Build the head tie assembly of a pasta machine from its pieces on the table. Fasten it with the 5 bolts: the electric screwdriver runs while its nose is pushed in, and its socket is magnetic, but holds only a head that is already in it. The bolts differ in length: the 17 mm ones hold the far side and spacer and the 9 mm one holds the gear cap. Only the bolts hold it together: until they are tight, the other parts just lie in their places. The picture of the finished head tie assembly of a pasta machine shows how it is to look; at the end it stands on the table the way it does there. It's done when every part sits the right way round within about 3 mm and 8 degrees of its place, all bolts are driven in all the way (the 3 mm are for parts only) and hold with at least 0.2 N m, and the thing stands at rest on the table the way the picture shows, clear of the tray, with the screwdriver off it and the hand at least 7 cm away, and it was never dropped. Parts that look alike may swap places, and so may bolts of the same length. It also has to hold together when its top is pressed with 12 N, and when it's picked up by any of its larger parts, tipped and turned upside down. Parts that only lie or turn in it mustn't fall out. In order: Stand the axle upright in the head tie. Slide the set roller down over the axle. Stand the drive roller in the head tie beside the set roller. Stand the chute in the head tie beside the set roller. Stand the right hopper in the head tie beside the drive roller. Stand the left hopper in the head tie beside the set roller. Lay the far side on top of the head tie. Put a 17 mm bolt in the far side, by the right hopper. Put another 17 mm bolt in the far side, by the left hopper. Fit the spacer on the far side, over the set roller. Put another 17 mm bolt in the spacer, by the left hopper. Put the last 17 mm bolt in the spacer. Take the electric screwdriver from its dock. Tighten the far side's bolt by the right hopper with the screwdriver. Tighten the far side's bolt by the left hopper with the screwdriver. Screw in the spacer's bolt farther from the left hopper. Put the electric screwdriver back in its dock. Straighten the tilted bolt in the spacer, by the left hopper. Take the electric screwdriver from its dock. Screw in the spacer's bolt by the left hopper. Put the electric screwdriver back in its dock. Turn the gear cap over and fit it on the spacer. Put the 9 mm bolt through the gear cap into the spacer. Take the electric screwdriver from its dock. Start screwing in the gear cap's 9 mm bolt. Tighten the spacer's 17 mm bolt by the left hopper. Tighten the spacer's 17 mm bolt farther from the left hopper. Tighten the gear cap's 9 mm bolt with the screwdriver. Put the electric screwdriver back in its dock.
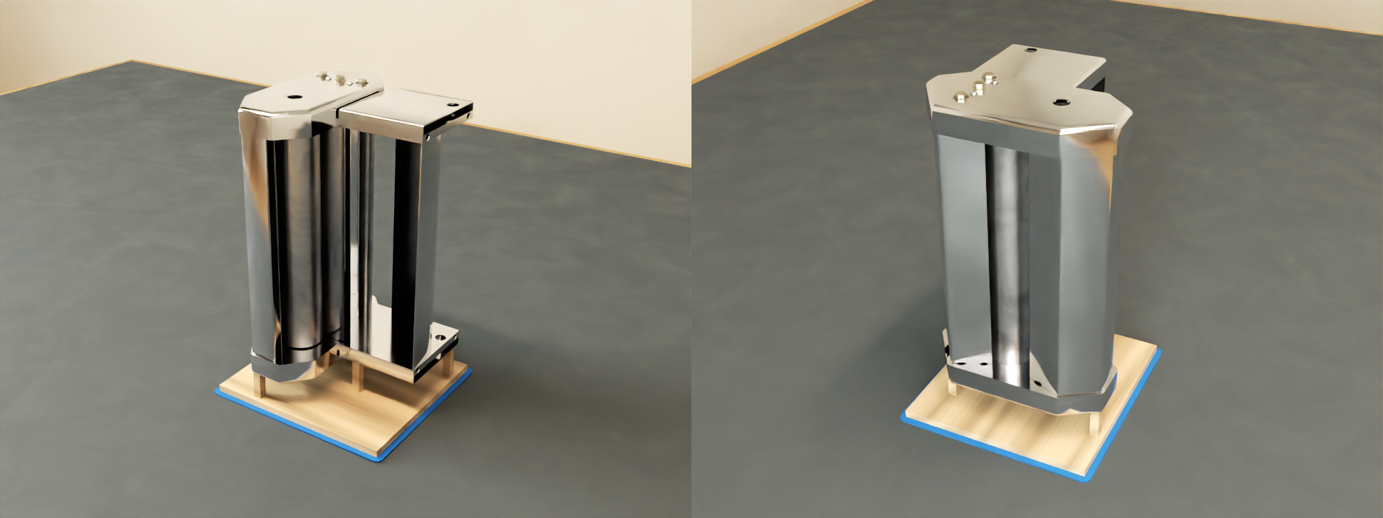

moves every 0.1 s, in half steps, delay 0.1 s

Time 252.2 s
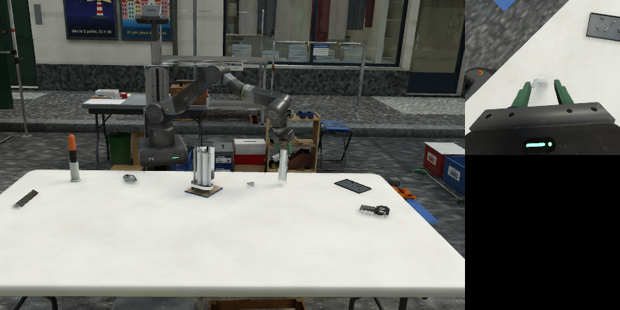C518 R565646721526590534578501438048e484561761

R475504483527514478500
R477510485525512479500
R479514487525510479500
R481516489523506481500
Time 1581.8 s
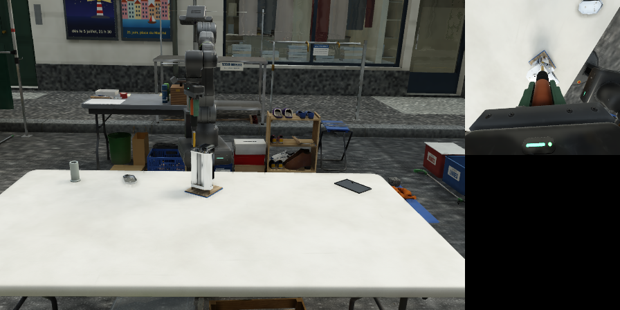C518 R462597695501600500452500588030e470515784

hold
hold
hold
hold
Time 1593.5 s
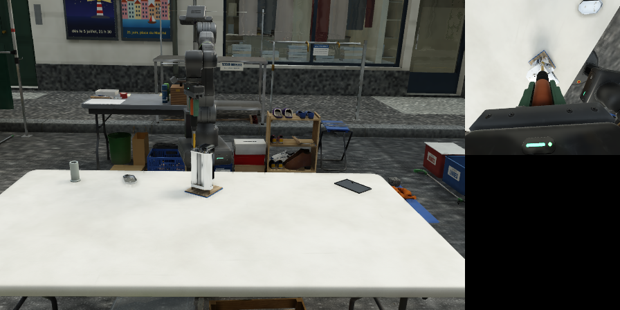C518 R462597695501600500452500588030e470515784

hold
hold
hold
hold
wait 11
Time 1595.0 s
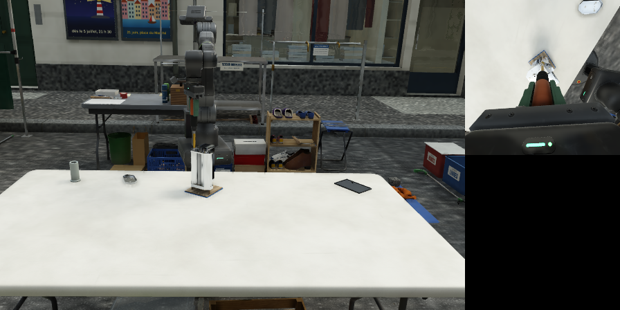C518 R462597695501600500452500588030e470515784

hold
hold
hold
hold
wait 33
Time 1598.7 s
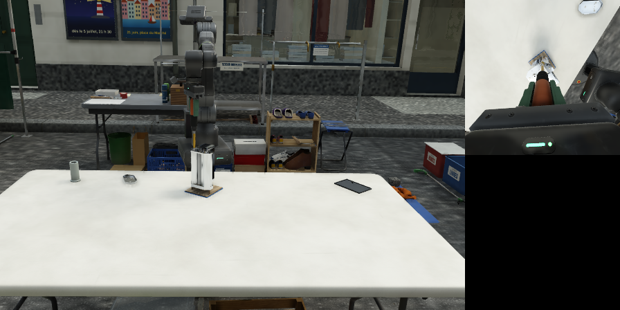C518 R462597695501600500452500588030e470515784

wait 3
R500506502
R502514502
R502514500
R500510500
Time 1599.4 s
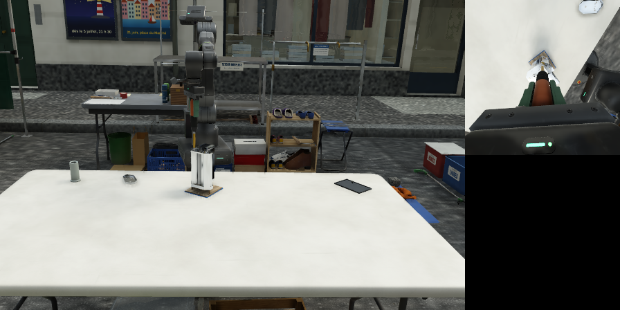C518 R462598695500600500452500588030e470515784

hold
hold
hold
hold
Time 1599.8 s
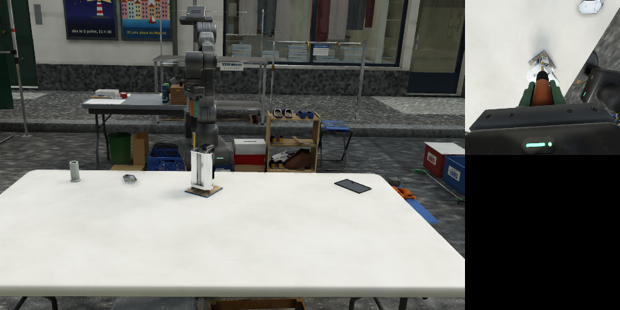C518 R462598695501600500452500588030e470515784

R500506500
R500502500
R500498502
R502496502
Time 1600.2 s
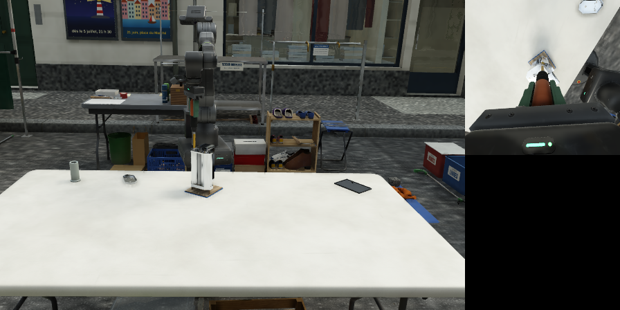C518 R462598695501600500452500588030e470515784

R502496502
hold
hold
hold
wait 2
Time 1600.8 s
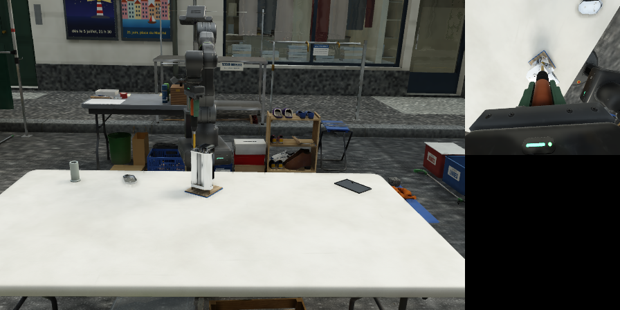C518 R462598695500600500452500588030e470515784

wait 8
R500500502
hold
hold
hold
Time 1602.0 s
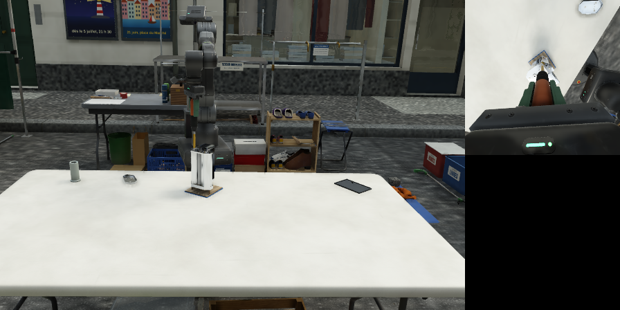C518 R462598695501600500452500588030e470515784

hold
hold
hold
hold
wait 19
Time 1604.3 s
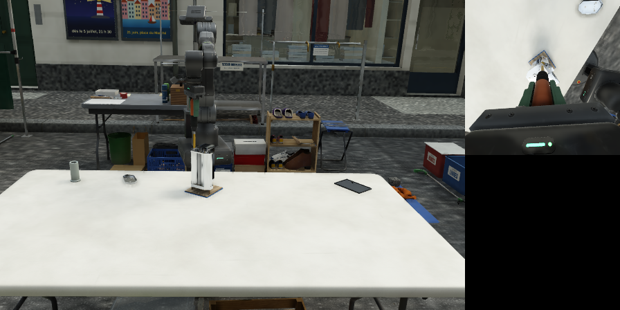C518 R462598695501600500452500588030e470515784

hold
hold
hold
hold
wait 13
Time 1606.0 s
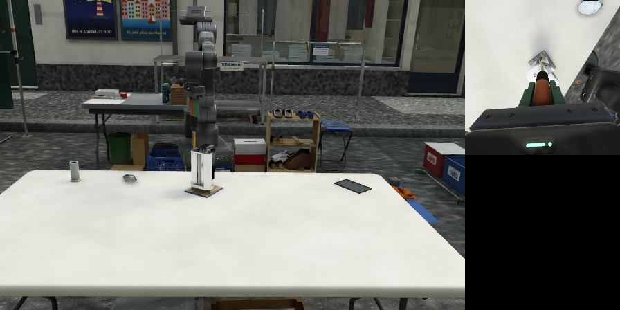C518 R462598695501600500452500588030e470515784

hold
hold
hold
hold
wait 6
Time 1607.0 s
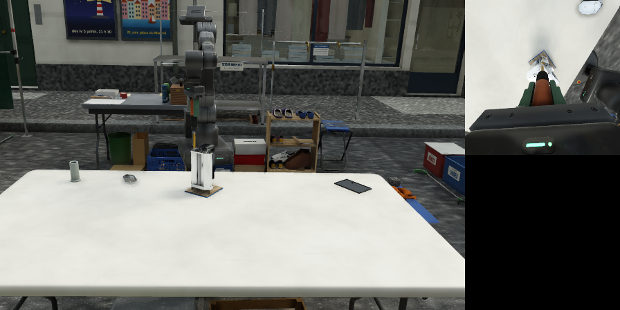C518 R462598695501600500452500588030e470515784

hold
hold
hold
hold
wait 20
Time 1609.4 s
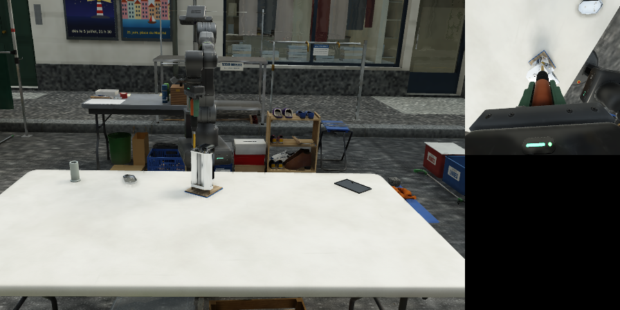C518 R462598695501600500452500588030e470515784

hold
hold
hold
hold
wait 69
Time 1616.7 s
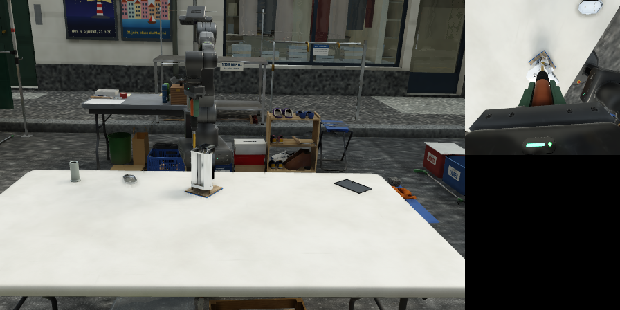C518 R462598695501600500452500588030e470515784

hold
hold
hold
hold
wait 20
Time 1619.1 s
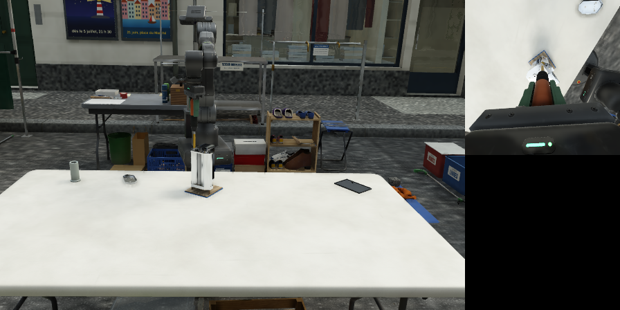C518 R462598695501600500452500588030e470515784

hold
hold
hold
hold
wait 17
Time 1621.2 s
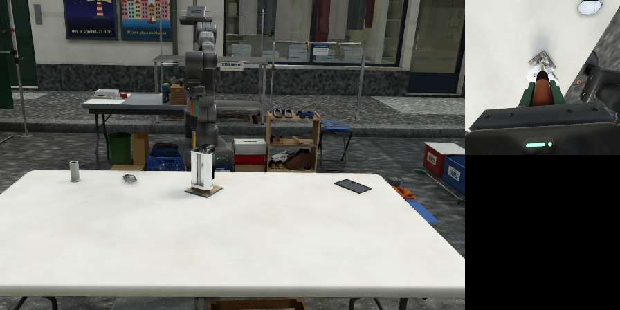C518 R462598695501600500452500588030e470515784

hold
hold
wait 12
R500496502
R500480502
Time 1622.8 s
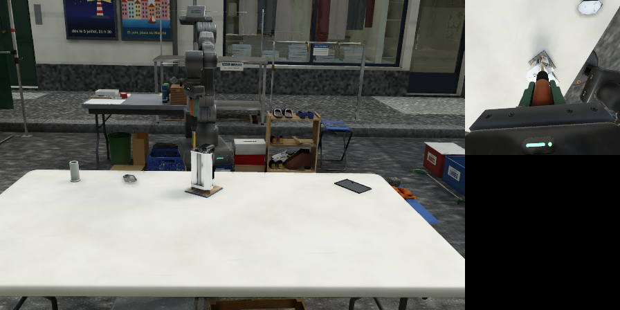C518 R462598695501600500452500588030e470515784

R498462502
R488446505
R472444508
R443458512
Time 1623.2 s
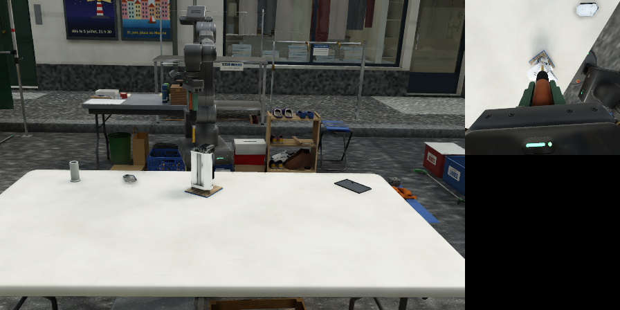C518 R461590695501600500452500588030e469514786

R417474513
R403488516
R401494518
R401500518
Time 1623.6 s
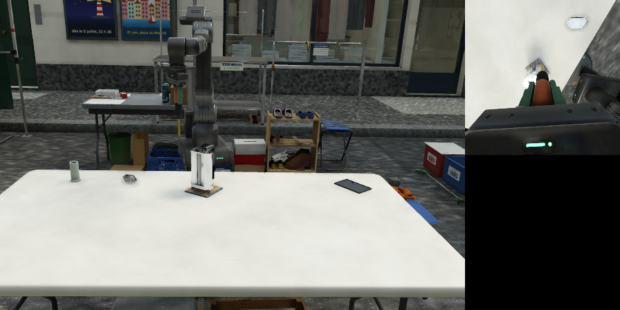C518 R443585698501600500452501588030e466514787

R401504518
R401508520
R401508520
R401510520
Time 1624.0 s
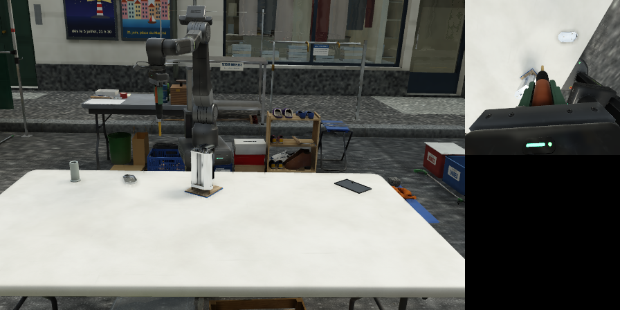C518 R421587702501600500452501588030e461515785

R403512520
R403514520
R403516520
R403518520
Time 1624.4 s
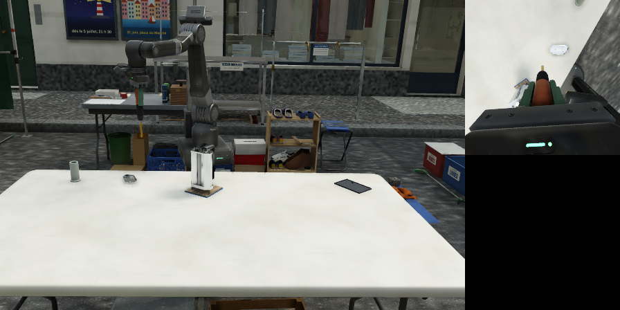C518 R396590706501600500452501588030e451517780

R403518518
R405518518
R405518518
R405520518
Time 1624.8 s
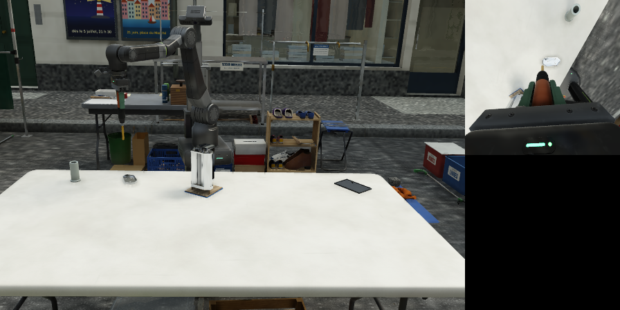C518 R375595710501600500452501588030e441521774

R403522518500500500500
R403524518
R405524520
R407526520
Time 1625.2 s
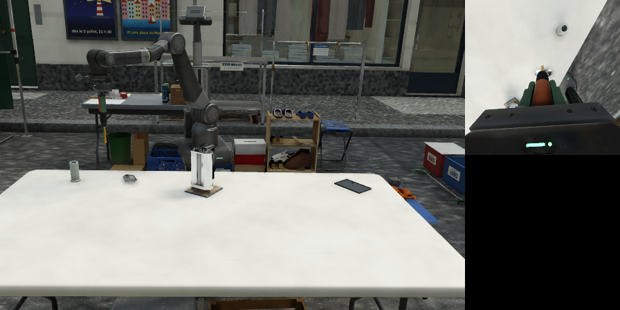C518 R356600713502600500452501588030e430527769

R409526518
R409530516
R411532518
R415536519
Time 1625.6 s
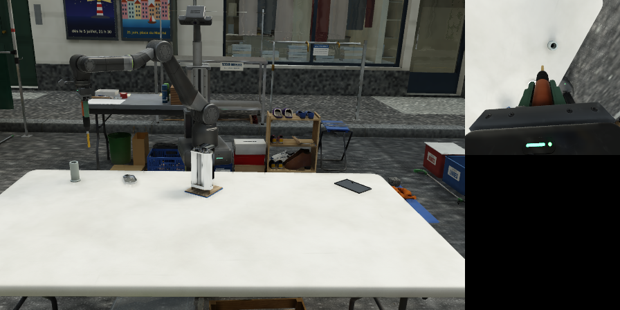C518 R335607717502600500452501588030e416536765

R421536517
R435540514
R453542511
R476540506
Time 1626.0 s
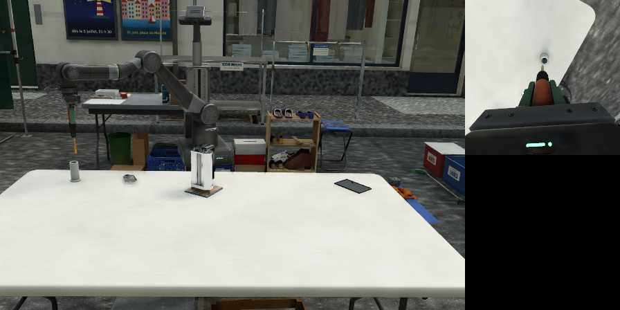C518 R319616720502600500452501588030e403548762

R492532503
R500518502
R502504502
hold
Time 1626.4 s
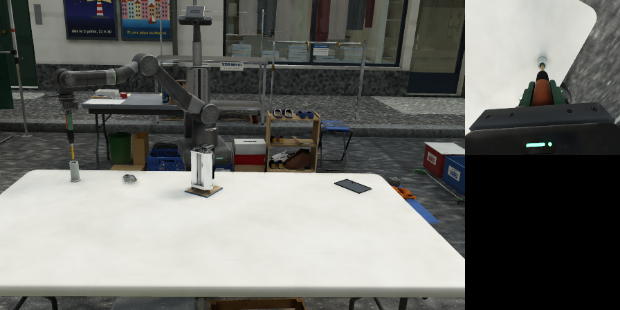C518 R317623720502600500452501588030e399551761

hold
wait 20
R504502502
R504514500
R504528500
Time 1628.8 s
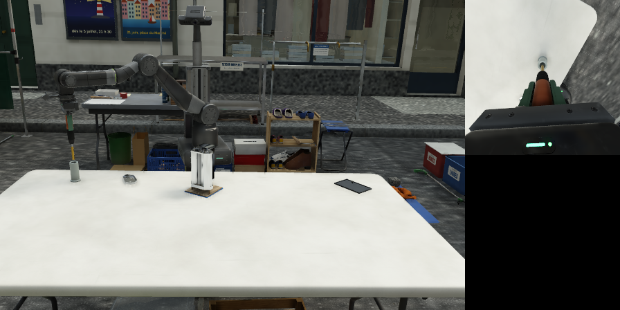C518 R317624720501600500452501588030e399551761

R504540500
R504546500500500502500
R504550500
R502550502
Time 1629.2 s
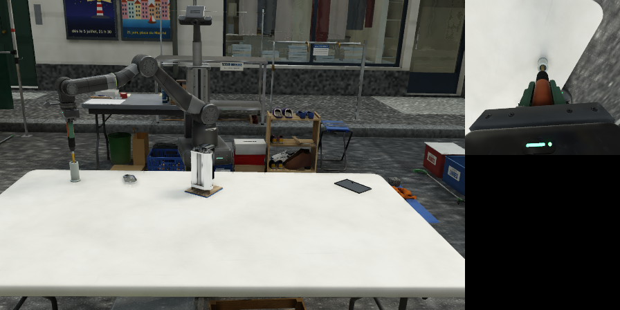C518 R317633720501600500452500588030e399553760

R502548502
R502540502
R502528500
R502516502
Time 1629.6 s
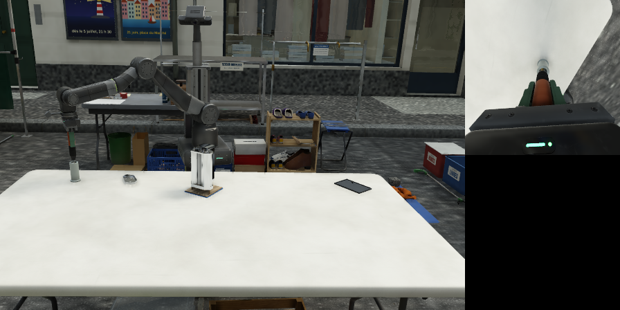C518 R317643720501600500452500588030e397555759

R502506502
hold
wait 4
R500498502
R498500504
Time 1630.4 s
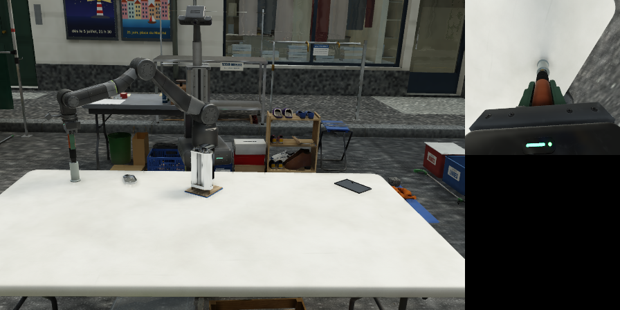C518 R317645720501600500452500588030e397556758

R498502506
R500502504
R502502502
R504502500
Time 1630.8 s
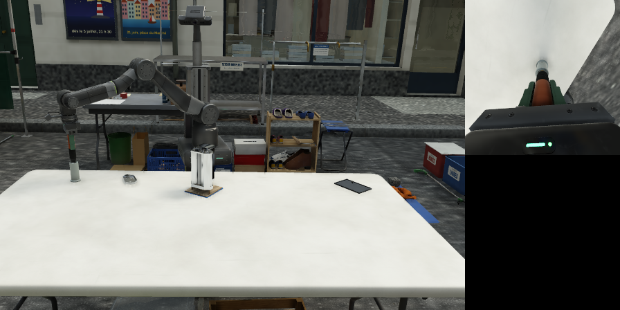C518 R317646720501600500452500588030e396557758

R502502500
R502502502
R500502502
R500502500
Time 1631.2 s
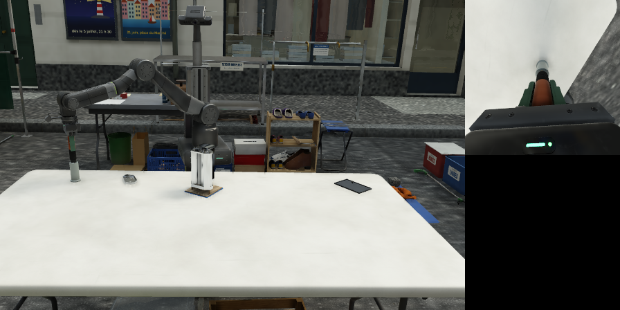C518 R317648720501600500452501588030e396557758

R500502502
R500504502
R500496502500500500500
hold
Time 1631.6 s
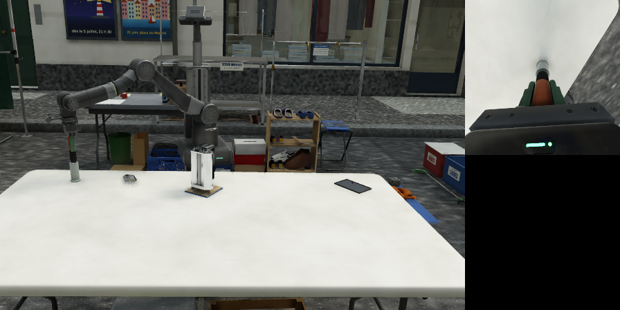C518 R317648720501600500452501588030e396558758

hold
hold
hold
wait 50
R502498502500500502519
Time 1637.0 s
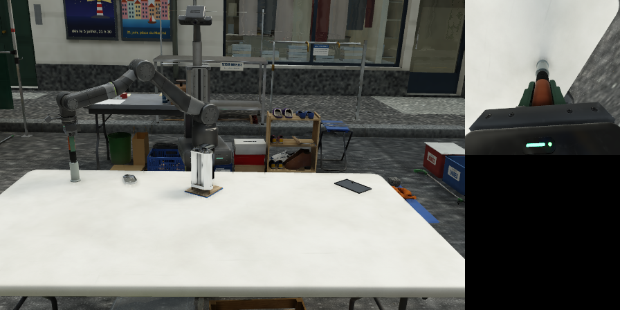C518 R317648720502600500452501588030e395558758

hold
R500498502
hold
hold
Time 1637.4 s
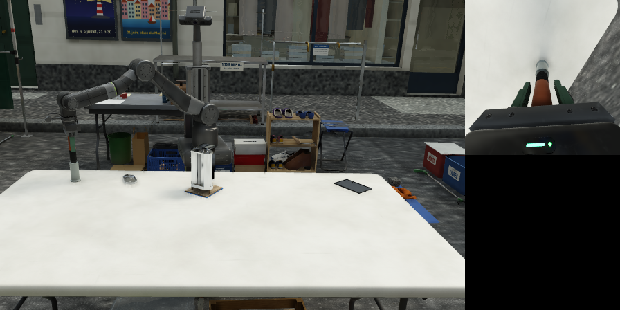C518 R317648720501600500452501588049e396558758

R502484500
R504466500
R504446502
R502436502
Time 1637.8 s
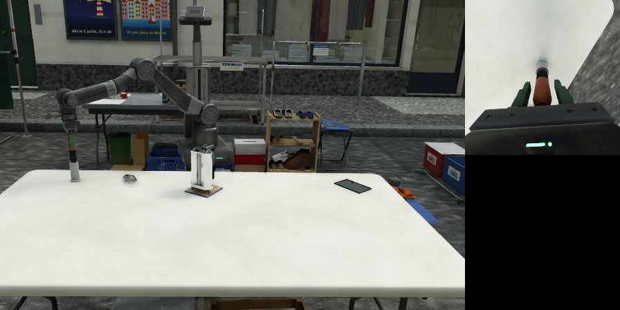C518 R317643720501600500452500588049e396556758

R502426502
R502422500
R502426502
R502438502
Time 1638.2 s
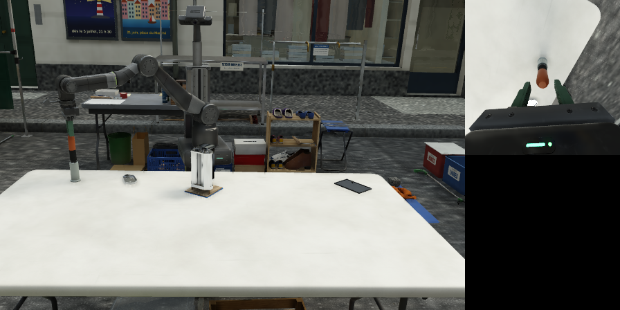C518 R317627720501600500452500588049e399552760

R502462502
R502486500
hold
R502498502
